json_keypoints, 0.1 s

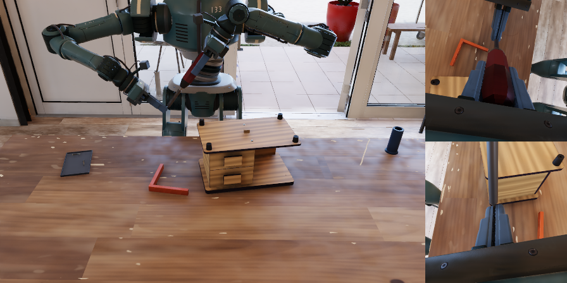R 396 -110 232, 0 76 -65, 97 15 18, 2. L 390 2 368, 1 -58 -82, -100 -1 -1, 31. Base. Camera 1442 70 753, -85 -1 -53, -2 100 0
{"right": {"points": [395.8, -201.3, 309.7, 385.4, -111.5, 230.0, 406.5, -108.1, 234.0]}, "left": {"points": [388.3, 70.7, 465.8, 364.6, 1.3, 367.4, 415.5, 1.8, 368.0]}, "base": [0.0, 0.0, 0.000]}

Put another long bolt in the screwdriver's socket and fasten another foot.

{"right": {"points": [393.5, -201.9, 309.0, 384.0, -110.8, 230.8, 403.8, -109.0, 233.1]}, "left": {"points": [389.1, 70.6, 466.8, 380.1, 2.8, 367.7, 399.8, 0.1, 369.8]}, "base": [0.1, 0.0, 0.000]}
